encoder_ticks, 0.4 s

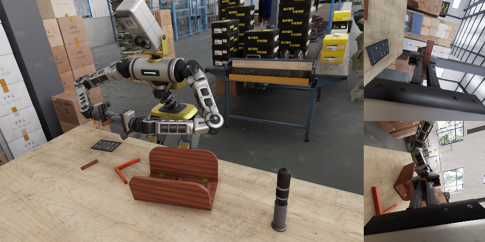R joints 54 65 -81 117 -5 38 -24, 350 -64 990, 2 100 0, 0 0 100, 12. L joints 38 37 -56 108 -50 37 14, 381 -46 990, -2 -100 0, 0 0 100, 12. Torso joints 395. Base. Camera 1121 797 1462, -76 -48 -43, -49 87 -10
2662,2791,1128,3381,1987,2477,1780,12,2478,2472,1413,3280,1480,2465,2211,12,395,0,0,2048

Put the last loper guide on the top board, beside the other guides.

2662,2791,1128,3381,1987,2478,1780,36,2478,2472,1413,3280,1480,2465,2211,0,395,0,0,2048
